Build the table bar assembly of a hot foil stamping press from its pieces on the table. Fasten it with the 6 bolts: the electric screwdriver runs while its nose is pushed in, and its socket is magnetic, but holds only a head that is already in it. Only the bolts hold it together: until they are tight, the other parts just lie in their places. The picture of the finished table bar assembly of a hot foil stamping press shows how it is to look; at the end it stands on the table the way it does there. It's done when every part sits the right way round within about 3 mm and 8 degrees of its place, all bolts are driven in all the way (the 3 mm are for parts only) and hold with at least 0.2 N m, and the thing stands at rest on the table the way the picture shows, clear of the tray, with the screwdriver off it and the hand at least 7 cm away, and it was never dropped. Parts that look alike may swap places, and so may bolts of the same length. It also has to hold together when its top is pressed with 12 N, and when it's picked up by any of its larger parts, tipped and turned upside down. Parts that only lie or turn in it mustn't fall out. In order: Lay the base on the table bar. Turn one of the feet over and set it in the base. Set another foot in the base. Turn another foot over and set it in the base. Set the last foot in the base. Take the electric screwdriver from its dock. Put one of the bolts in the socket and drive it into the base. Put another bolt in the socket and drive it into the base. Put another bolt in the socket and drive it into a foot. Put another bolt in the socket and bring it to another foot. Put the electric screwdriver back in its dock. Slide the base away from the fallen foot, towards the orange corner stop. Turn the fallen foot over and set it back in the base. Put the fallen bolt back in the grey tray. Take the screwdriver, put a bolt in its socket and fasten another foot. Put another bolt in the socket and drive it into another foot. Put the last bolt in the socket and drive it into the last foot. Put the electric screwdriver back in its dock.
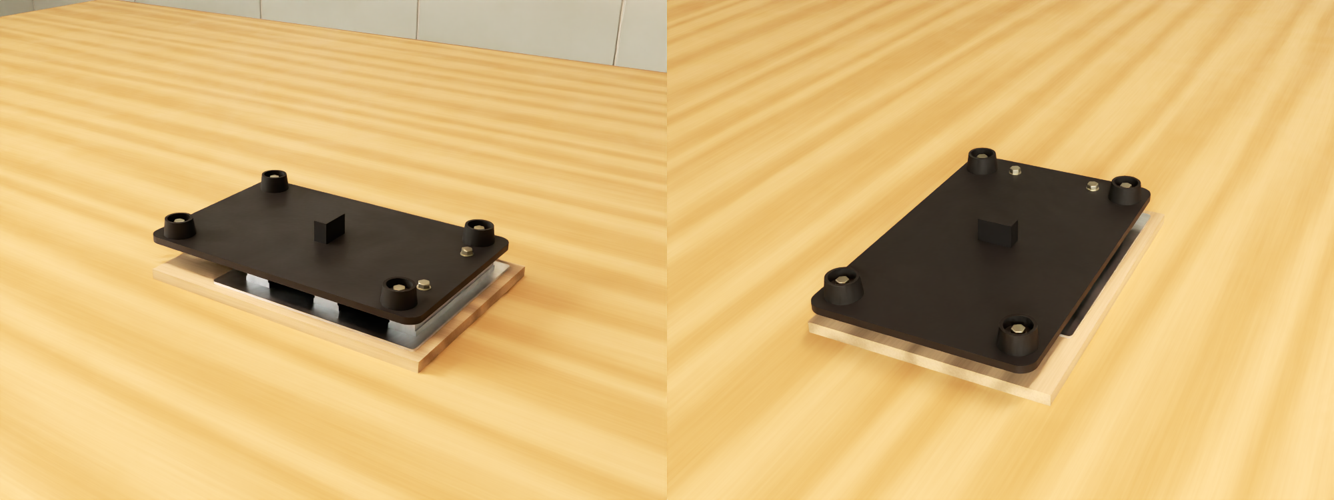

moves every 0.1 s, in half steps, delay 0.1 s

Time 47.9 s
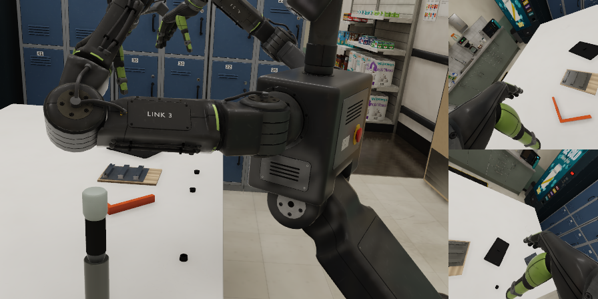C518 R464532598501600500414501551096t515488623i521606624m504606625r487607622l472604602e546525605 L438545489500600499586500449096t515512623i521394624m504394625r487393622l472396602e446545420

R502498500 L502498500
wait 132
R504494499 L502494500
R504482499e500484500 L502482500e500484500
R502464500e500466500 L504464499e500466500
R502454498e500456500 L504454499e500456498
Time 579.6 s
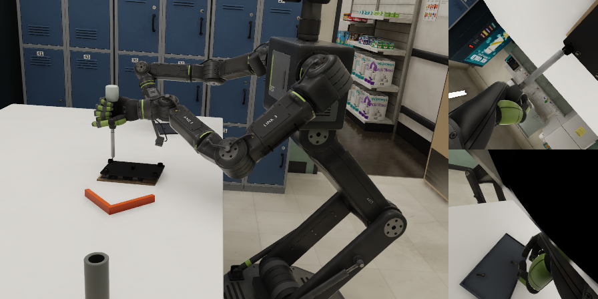C518 R445615682516599507545500411000t517536606i519558608m506544574r490540566l479539560e496564694 L412583556427504432567489427000t535434601i520461567m506463567r491468563l478469561e515592519

hold
L506500497
L508498497
L506498499
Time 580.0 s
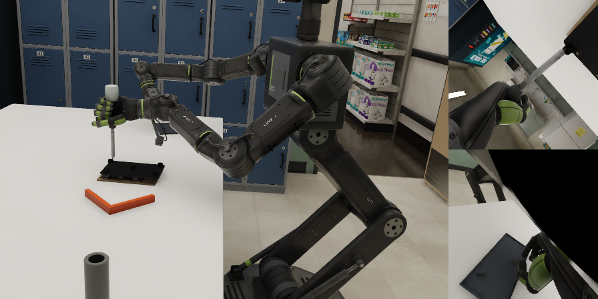C518 R445615682516599507545500411000t517536606i519558608m506544574r490540566l479539560e496564694 L412583555427504432567489427000t535435601i520461567m505463567r491468563l478469561e515592519

L506498501
L502498502
L500496502t500498500
L498496500
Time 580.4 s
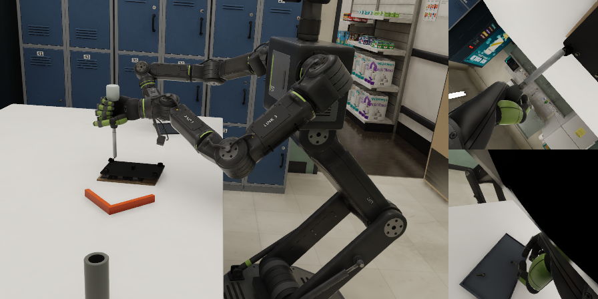C518 R445615682516599507545500411000t517536606i519558608m506544574r490540566l479539560e496564694 L412583556426505432567488427000t535435601i520461567m505463567r491468563l478469561e515592519

hold
L499496496
L501496496
L503496495
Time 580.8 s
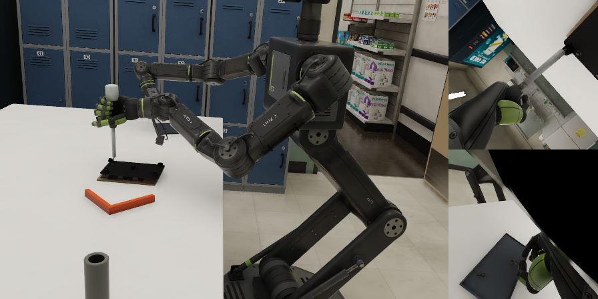C518 R445615682516599507545500411000t517536606i519558608m506544574r490540566l479539560e496564694 L412583556426505432567488427000t535435603i520461567m505463567r491468563l478469561e515591519

L506496497t499497498
hold
L504498501
Li500493490
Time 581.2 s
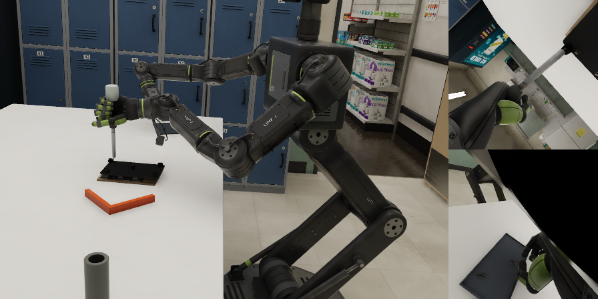C518 R445615682516599507545500411000t517536606i519558608m506544574r490540566l479539560e496564694 L412583555426504432567488427000t535435602i520461567m505463567r491468563l478469561e515592518

Lt499497498
hold
hold
hold
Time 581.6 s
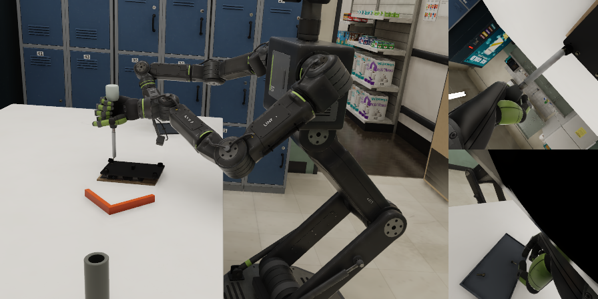C518 R445615682516599507545500411000t517536606i519558608m506544574r490540566l479539560e496564694 L412583556426505432567488427000t535435602i520461567m505463567r491468563l478469561e515592519

Li501493489
Lt499498498e522532539
hold
Lt499498498
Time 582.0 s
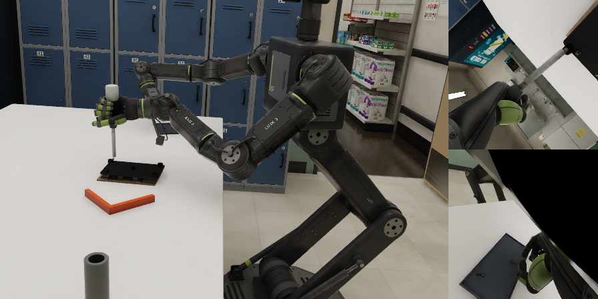C518 R445615682516598508545500411000t517536606i519558608m506544574r490540566l479539560e496564694 L412583556426505432567488426000t535435602i520461567m505463567r491468563l478469561e517594522

Li502493490
hold
hold
Ll500490489
hold
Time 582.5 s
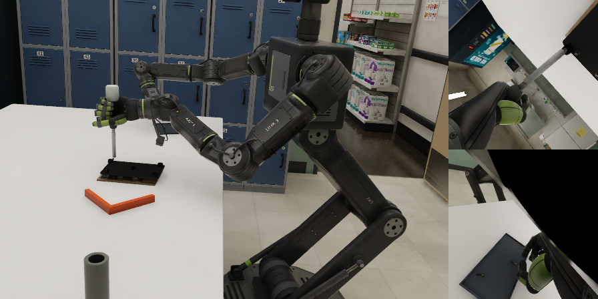C518 R445615682516599507545500411000t517536606i519558608m506544574r490540566l479539560e496564694 L412583556426504432567488427000t535434601i520461567m505463567r491468563l478469561e518596523

hold
hold
hold
Li501493490
hold
hold
Lt499498499
Ll499491488
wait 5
Ll500491488
hold
L502498498
Li500493490
L504500499
hold
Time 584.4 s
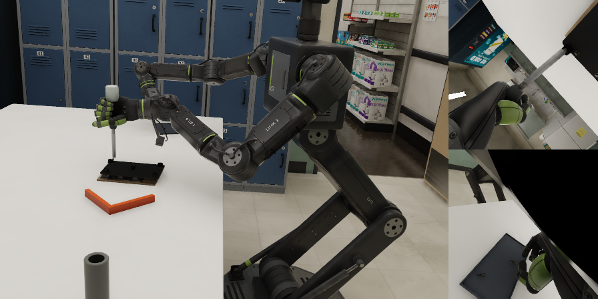C518 R445615682516599507545500411000t517536606i519558608m506544574r490540566l479539560e496564694 L412583556426504432567488427000t535435602i520461567m505463567r491467563l479469561e518596523

L504500501
Lt499498500
L502500502i501493490
L500500500
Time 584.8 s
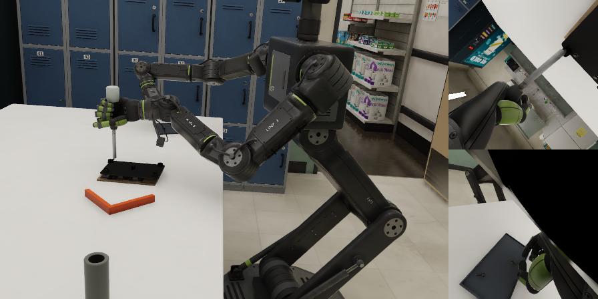C518 R445615682516599507545500411000t517536606i519558608m506544574r490540566l479539560e496564694 L412584556426504432567488427000t534435602i520461567m505463567r491467563l479469561e518596523

L498500498t499498498
L497500496
L501500494
Li502493490
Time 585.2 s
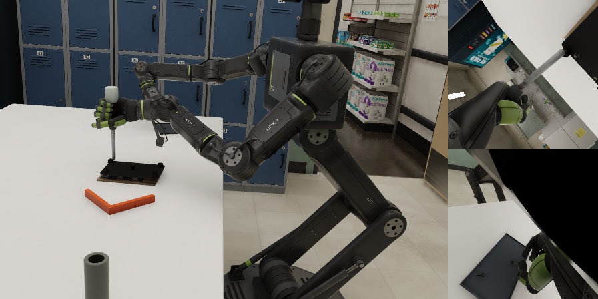C518 R445615682516598507545500411000t517536606i519558608m506544574r490540566l479539560e496564694 L412584556426505432567488427000t534435602i520461567m505463567r491467563l479469561e518596524

L508496497
hold
L506498501l499491487
hold
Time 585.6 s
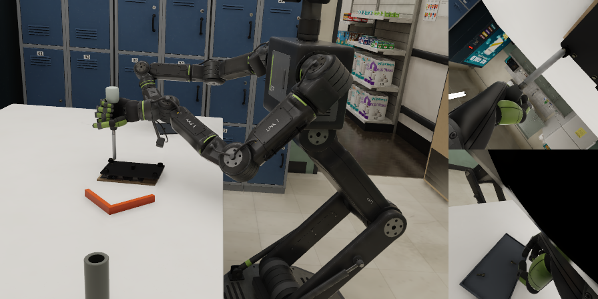C518 R445615682516599507545500411000t517536606i519558608m506544574r490540566l479539560e496564694 L412584556426505432567488427000t534435602i520461567m505463567r491468563l478469561e519596523

hold
L500498498
Ll500491488
hold
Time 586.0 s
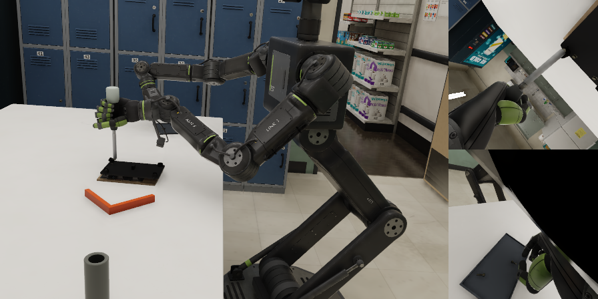C518 R445615682516599507545500411000t517536606i519558608m506544574r490540566l479539560e496564694 L412584556426505432567488427000t534435602i520461567m505463567r491468563l478469561e519596523

Li501493490
hold
hold
hold
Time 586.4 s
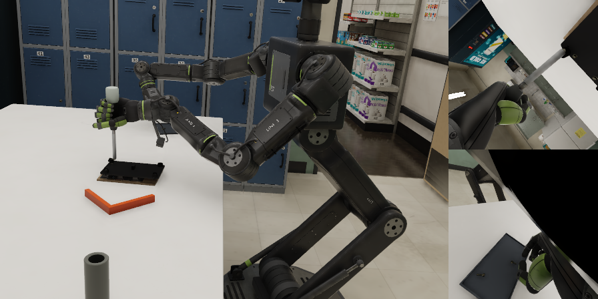C518 R445615682516599507545500411000t517536606i519558608m506544574r490540566l479539560e496564694 L412584556426505432567488427000t534435602i520461567m505463567r491468563l479469561e519596523

Le515518532
Lt499498498m499493491
L502498500
hold
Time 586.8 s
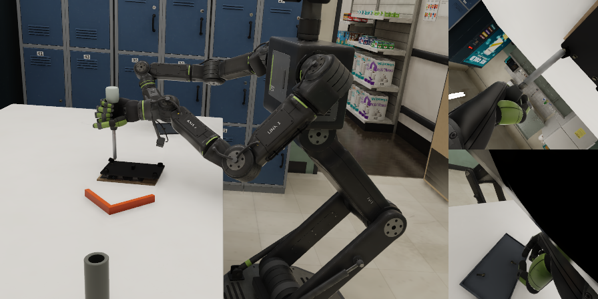C518 R445615682515599507545500411000t517536606i519558608m506544574r490540566l479539560e496564694 L412584556426505432567488426000t534435601i520461567m505463567r491468563l478469561e521599527

hold
Lm500493491
hold
Lt500498499
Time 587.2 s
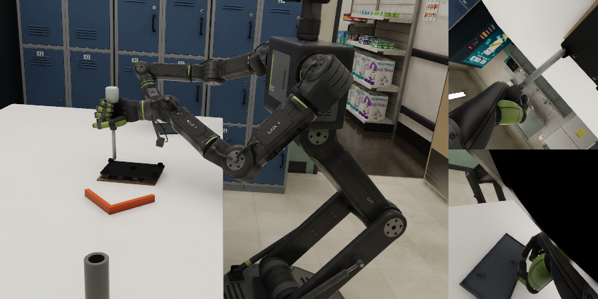C518 R445615682516598507545500411000t517536606i519558608m506544574r490540566l479539560e496564694 L412584556426505432567488426000t534435601i520461567m505463567r491467563l478469561e520599527

hold
Lm501493491
Lt499498500
hold
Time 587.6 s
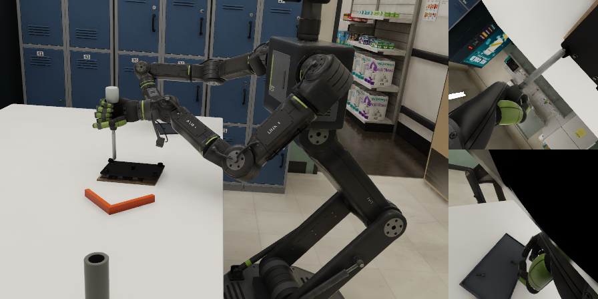C518 R445615682516599507545500411000t517536606i519558608m506544574r490540566l479539560e496564694 L412584556426505432567488426000t535435602i520461567m506463567r491468563l478469561e520599527

hold
hold
hold
Lt499498498
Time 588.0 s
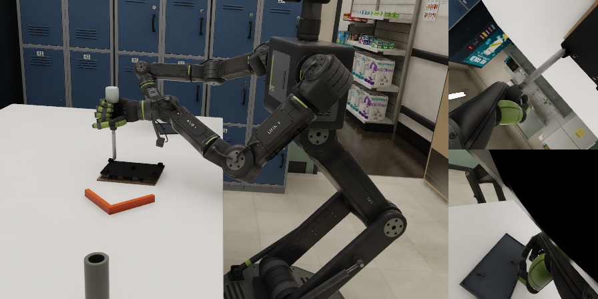C518 R445615682516599507545500411000t517536606i519558608m506544574r490540566l479539560e496564694 L412584556426505432567488426000t535435603i520461567m506463567r491468563l478469561e520599527

hold
L502496500
hold
L502496502t499498498
Li500493490
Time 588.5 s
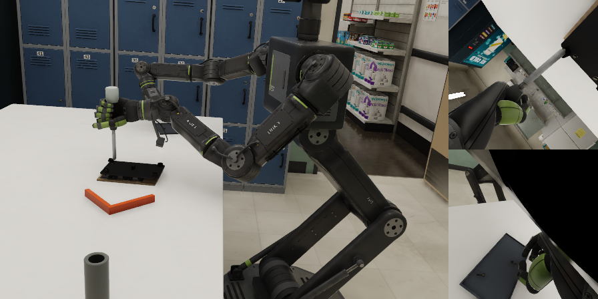C518 R445615682516599507545500411000t517536606i519558608m506544574r490540566l479539560e496564694 L412584556426505432567488427000t535435602i520461567m506463567r491468563l478469561e520599527

L500496500
Lm500494491
L499498496
L501496494t499498500i501493490
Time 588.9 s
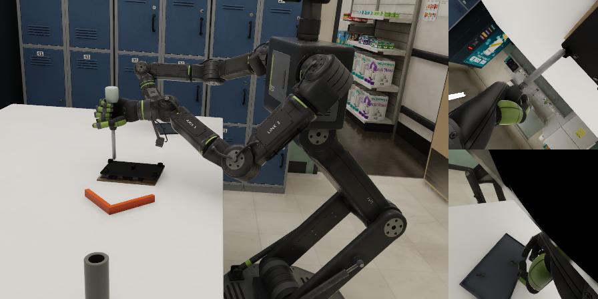C518 R445615682516599507545500411000t517536606i519558608m506544574r490540566l479539560e496564694 L412584556426505432567487427000t534434601i520461567m506463567r491467563l478469561e520598528

L505496493
L507498495
L508498499
L505498503
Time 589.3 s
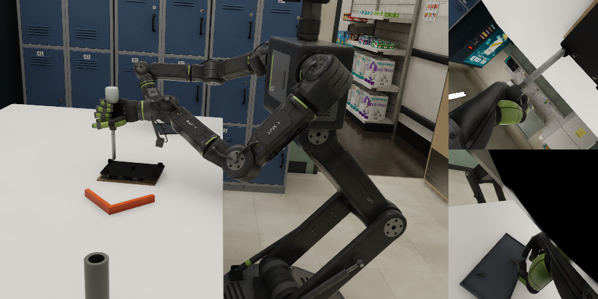C518 R445615682516598507545500411000t517536606i519558608m506544574r490540566l479539560e496564694 L412584556426505432567488426000t534435602i520461567m506463567r491467563l478469561e521599527

L503498506
L499498504i502493490
L496498501
Lt500498498
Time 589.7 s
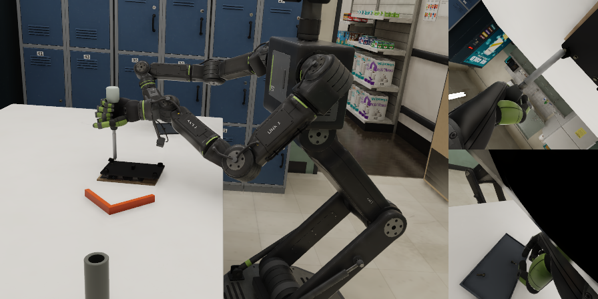C518 R445615682516599507545500411000t517536606i519558608m506544574r490540566l479539560e496564694 L412584557426505432567488426000t534435602i520461567m506463567r491467563l478469561e520599528

L503498495
hold
hold
L504496497
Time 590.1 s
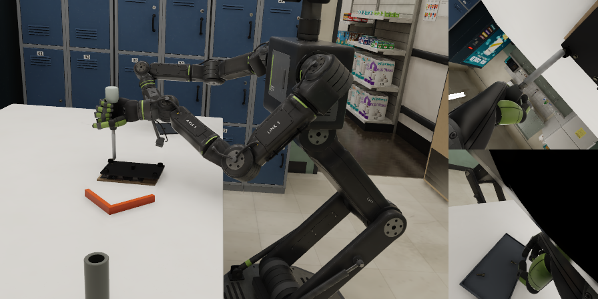C518 R445615682516598507545500411000t517536606i519558608m506544574r490540566l479539560e496564694 L412584556426505433567488426000t535435602i520461567m506463567r491468563l479469561e520598528

hold
hold
Lt499498499i501493490
Le509510523
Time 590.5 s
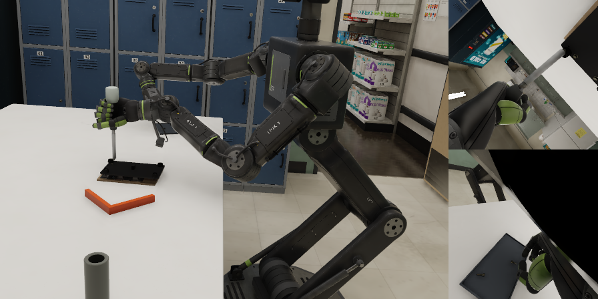C518 R445615682516599507545500411000t517536606i519558608m506544574r490540566l479539560e496564694 L412584556426505432567488427000t535435602i520461567m506463567r491468563l479469561e520599527

hold
Ll501490488
hold
hold
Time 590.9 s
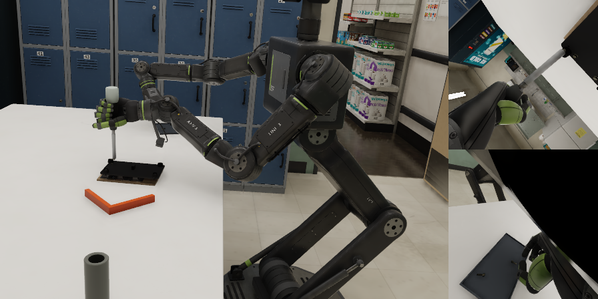C518 R445615682516599507545500411000t517536606i519558608m506544574r490540566l479539560e496564694 L412584556426504432567488427000t535435602i520461567m506463567r491468563l479469561e522600530

Lm499494491l500491488
hold
hold
Ll500491488
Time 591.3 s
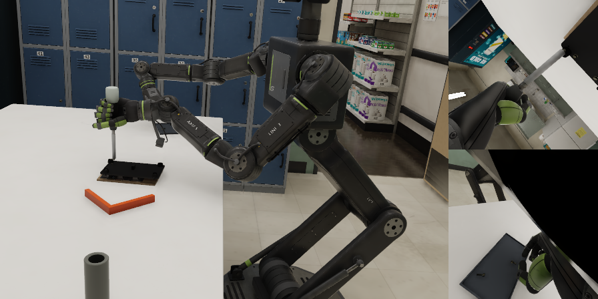C518 R445615682516598507545500411000t517536606i519558608m506544574r490540566l479539560e496564694 L412584556426504432567488427000t535435602i520461567m505463567r491467563l479469561e522600530

Lm500494491
hold
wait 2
L502498500i500493490m501494491l499491488
hold
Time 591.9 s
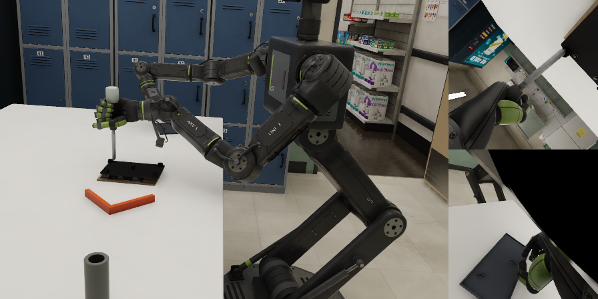C518 R445615682516599507545500411000t517536606i519558608m506544574r490540566l479539560e496564694 L412584556426504432567488427000t535435602i520461567m505463567r491467563l479469561e522600530

L502500500
L502500498t499498499
L501500496
Li501493490
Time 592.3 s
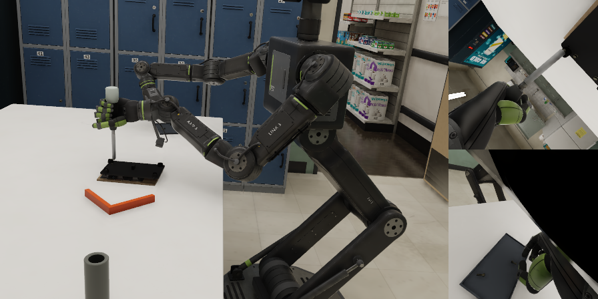C518 R445615682516599507545500411000t517536606i519558608m506544574r490540566l479539560e496564694 L412584556426505433567488426000t535435602i520461567m506463567r491467563l478469561e522600530

L505498495
L508498497
L506498499
L505498503i502493490l500491488
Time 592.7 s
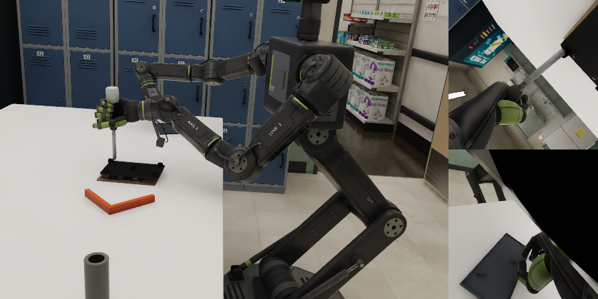C518 R445615682516599507545500411000t517536606i519558608m506544574r490540566l479539560e496564694 L412584556426505432567488427000t535435602i520461567m506463567r491467563l478469561e522600530

L503498504m500494491
L498496502
L496496501
L495496497
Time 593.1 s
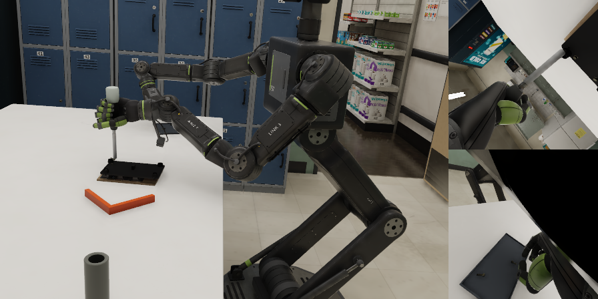C518 R445615682516599507545500411000t517536606i519558608m506544574r490540566l479539560e496564694 L412584557426505432567487427000t535435602i520461567m506463567r491468563l478469561e522600531

L499496492
L503494492
L506496497
L507498503
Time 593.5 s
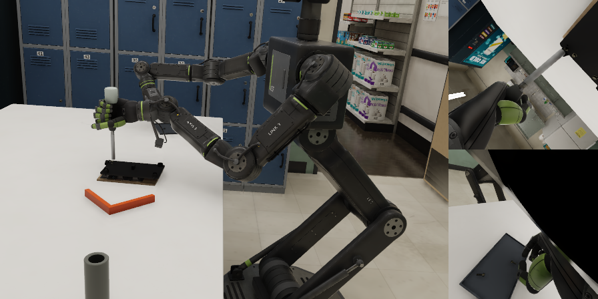C518 R445615682516598507545500411000t517536606i519558608m506544574r490540566l479539560e496564694 L411584556426504432567488427000t535435602i520461567m506463567r491468563l478469561e522600530

L507498503i501493490
L504498499
hold
hold
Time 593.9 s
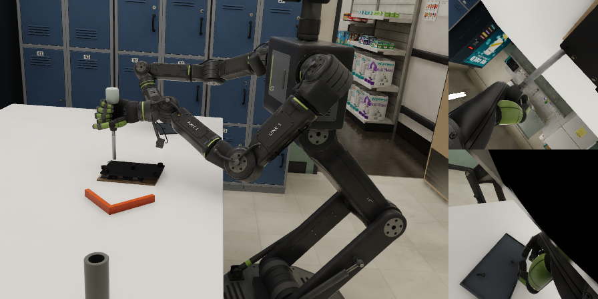C518 R445615682516599507545500411000t517536606i519558608m506544574r490540566l479539560e496564694 L412585556426504432567488427000t535435602i520461567m506463567r491467563l478469561e522600530

hold
hold
Le505506520
Ll500490488
hold
